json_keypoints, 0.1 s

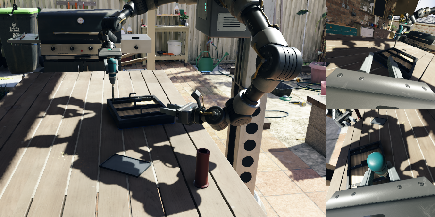R 547 -32 198, -16 75 -64, 98 21 0, 36. L 312 323 131, 81 -58 -2, -58 -81 1, 40. Base. Camera 407 1458 543, -7 -94 -34, -100 7 2
{"right": {"points": [566.2, -122.1, 274.8, 519.8, -38.0, 197.6, 574.6, -26.4, 197.5]}, "left": {"points": [214.7, 392.7, 133.8, 294.7, 298.3, 131.5, 329.8, 347.5, 131.1]}, "base": [0.0, 0.0, 0.000]}

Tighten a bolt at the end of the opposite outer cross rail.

{"right": {"points": [566.2, -122.5, 275.3, 524.3, -37.2, 198.4, 569.8, -27.6, 198.3]}, "left": {"points": [214.6, 392.3, 133.5, 294.6, 297.9, 131.3, 329.8, 347.1, 130.9]}, "base": [0.0, 0.1, 0.000]}
